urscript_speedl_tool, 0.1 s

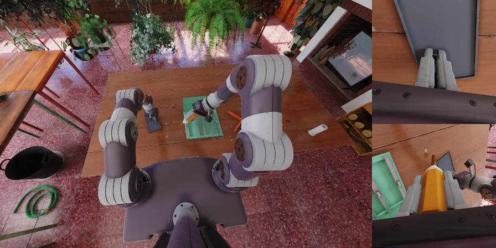R 22 585 374, -64 77 -6, -76 -64 -9, 33. L -245 819 510, 0 100 -1, -100 0 4, 8. Base. Camera 1595, 0 87 50, 100 0 0

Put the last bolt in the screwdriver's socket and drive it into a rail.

speedl(in_tool([0.000, 0.000, 0.000, 0.00, 0.00, 0.00]), a=5) # right
rq_move(255) # right
speedl(in_tool([-0.026, 0.002, 0.003, 0.00, 0.00, 0.00]), a=5) # left
rq_move(231) # left
set_base([0.000, 0.000, 0.00])
